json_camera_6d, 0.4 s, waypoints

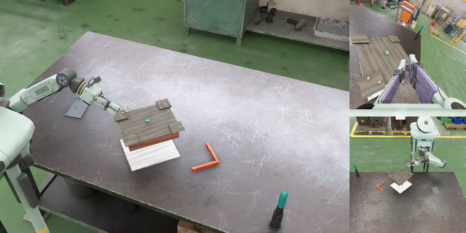R -255 -33 1711, 84 54 2, -20 35 -91, 6. Base. Camera 1448, -1 -73 -69
{"arm": {"position": [-0.255, -0.033, 1.711], "rotation": [0.502, -0.763, -0.406, -0.203, 0.352, -0.914], "gripper": 0.006}, "base": [0.000, 0.000, 0.000]}

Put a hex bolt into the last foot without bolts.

{"arm": {"position": [-0.201, 0.036, 1.696], "rotation": [0.310, -0.843, -0.439, -0.299, 0.352, -0.887], "gripper": 0.005}, "base": [0.000, 0.000, 0.000]}
